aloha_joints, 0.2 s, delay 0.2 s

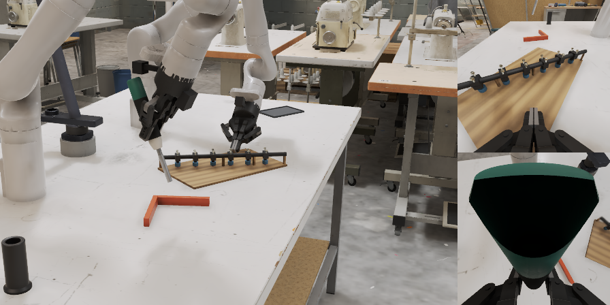R joints 25 38 50 91 -20 91 20, 407 -355 971, -45 6 -89, 17 99 -1, 30. L joints 1 57 14 119 97 -67 -3, 435 138 789, 1 -82 -58, -100 -1 0, 0. Camera 946 -1485 1326, -30 90 -31, 95 32 1
[0.018, 0.992, 0.250, 2.083, 1.698, -1.176, -0.059, 0.00, 0.430, 0.659, 0.870, 1.583, -0.353, 1.595, 0.351, 0.36]

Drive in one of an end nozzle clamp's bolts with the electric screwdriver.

[0.026, 1.010, 0.249, 2.082, 1.682, -1.158, -0.050, 0.00, 0.495, 0.742, 0.859, 1.479, -0.547, 1.710, 0.070, 0.00]
